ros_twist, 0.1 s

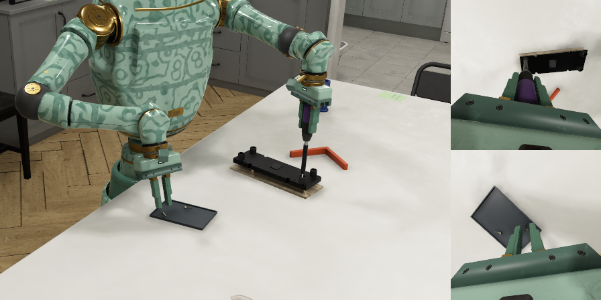R 482 -294 41, 30 -4 -95, -16 -99 -1, 17. L 618 79 205, 0 0 -100, -99 17 0, 31. Base. Camera 1615 -1150 851, -66 62 -42, 67 74 5

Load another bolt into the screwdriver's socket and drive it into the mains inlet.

right_twist: {linear: {x: 0.000, y: 0.000, z: 0.000}, angular: {x: 0.00, y: 0.00, z: 0.00}}
right_gripper: {position: 0.017}
left_twist: {linear: {x: 0.000, y: 0.000, z: 0.000}, angular: {x: 0.00, y: 0.00, z: 0.00}}
left_gripper: {position: 0.000}
cmd_vel: {linear: {x: 0.000, y: 0.000}, angular: {z: 0.00}}
